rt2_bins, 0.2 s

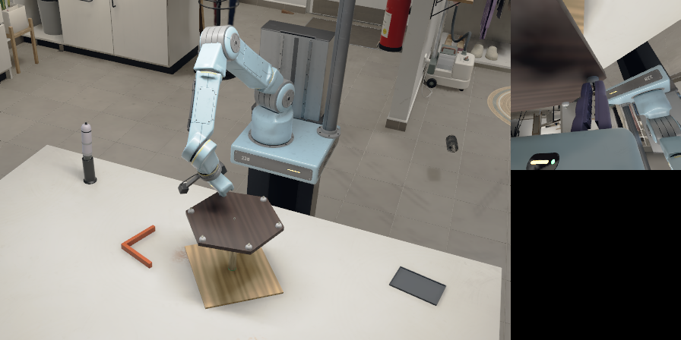R 514 -6 222, -42 14 -89, -50 -86 10, 6. Base. Camera 1850 564 1266, -79 -27 -56, -36 93 6

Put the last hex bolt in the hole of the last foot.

0 128 128 127 128 128 128 255 128 128 128
